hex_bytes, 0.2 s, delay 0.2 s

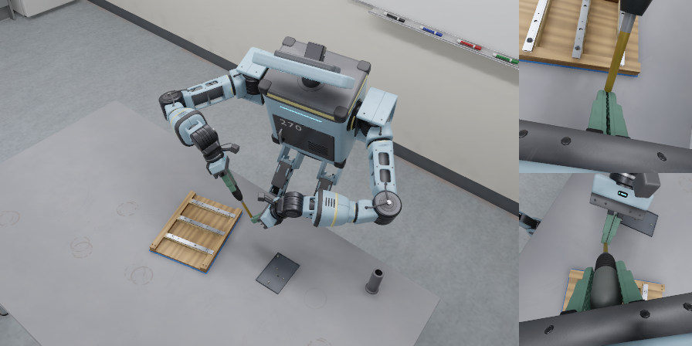R -11 1228 1181, 51 82 -26, -4 -28 -96, 31. L 77 1352 1135, -57 77 30, 47 0 88, 2. Base. Camera 2212, 5 70 71, 100 -7 0

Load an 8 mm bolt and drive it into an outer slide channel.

800800800800800800FFF800800800800800800D96800800800
